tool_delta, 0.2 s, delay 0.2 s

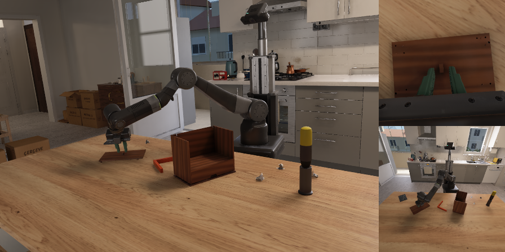R -372 460 1535, -1 91 42, 100 1 1, 26. Base. Camera 503, -2 23 97, 100 7 0

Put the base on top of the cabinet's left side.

R500501514
